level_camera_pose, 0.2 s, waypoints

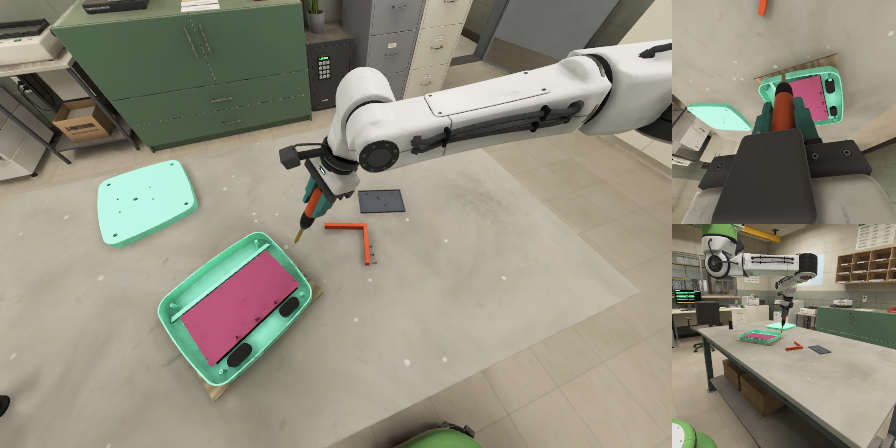R -44 377 303, -38 93 -1, 53 20 -83, 30. Base. Head -20 56. Camera 1365, 0 83 56, 100 0 0
R489594326462593499553520417030 B500500500 E500500

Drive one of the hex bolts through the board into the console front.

R477592324474597499562516423000
